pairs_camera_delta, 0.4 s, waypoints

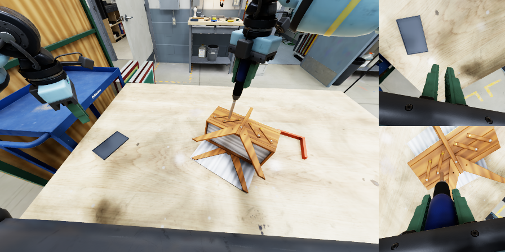R 161 -141 394, 1 67 74, 59 59 -54, 34. L -318 -28 380, 0 67 74, 60 59 -54, 12. Base. Head 3 48. Camera 546, 0 -67 -74

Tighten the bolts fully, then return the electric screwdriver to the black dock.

R: position x=-9 y=+6 z=+18 grip=-10 | L: position x=+1 y=+0 z=+0 | base forward=+0 left=+0 turn_left=+0.0
